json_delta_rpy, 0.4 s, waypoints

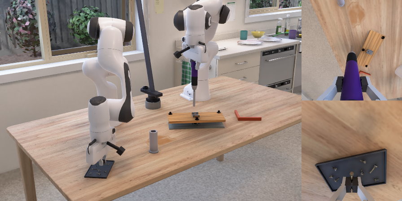R 516 -653 38, 0 0 -100, 54 -84 0, 2. L 513 -116 377, 0 1 -100, -97 26 1, 30. Camera 1762 -1279 768, -77 55 -31, 59 81 -2

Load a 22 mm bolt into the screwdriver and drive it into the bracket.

{"right": {"position": {"x": -0.6, "y": 36.6, "z": 34.4}, "rotation": {"roll": 6.1, "pitch": 0.2, "yaw": 4.3}, "grip": 0.00}, "left": {"position": {"x": 0.0, "y": 0.1, "z": 1.0}, "grip": 0.00}}
